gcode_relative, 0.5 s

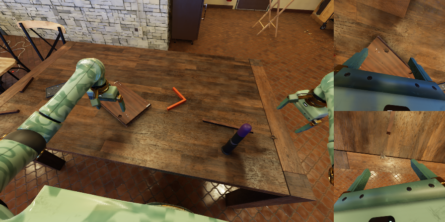R 549 -453 903, 6 2 -100, 93 35 7, 110. L 485 336 894, 0 0 -100, -4 100 0, 110. Base. Camera 129 12 1397, 60 10 -79, 16 -99 0

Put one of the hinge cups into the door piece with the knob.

T1 G91 G1 X-14.1 Y-8.7 Z-31.7 A0.1 B2.8 C-34.4 S110.0
